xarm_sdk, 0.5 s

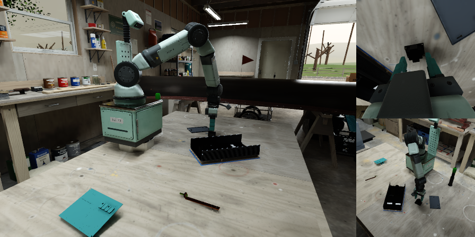R 338 298 66, 0 0 -100, -23 97 0, 52. Camera 613 -800 418, -40 88 -26, 91 42 1
arm.set_servo_cartesian([338.2, 297.6, 66.3, 179.9, -0.2, -166.7])
arm.set_gripper_position(470)

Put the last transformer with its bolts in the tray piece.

arm.set_servo_cartesian([340.4, 296.5, 32.6, 179.9, -0.2, -166.6])
